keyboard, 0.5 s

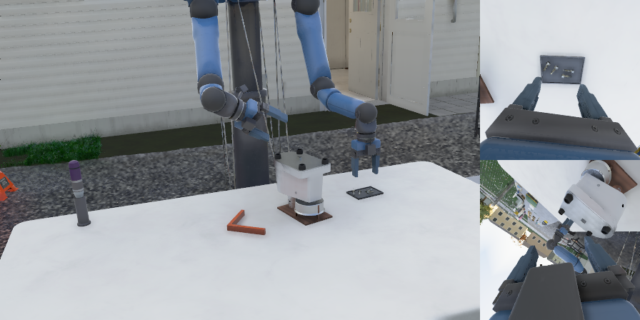R 87 389 1522, 83 50 25, -56 69 46, 94. L 429 628 1722, 0 100 0, 97 0 25, 71. Base. Camera 1480, -2 31 95, 100 6 0

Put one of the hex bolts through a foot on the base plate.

L> a16 f27 s3 e23 x49
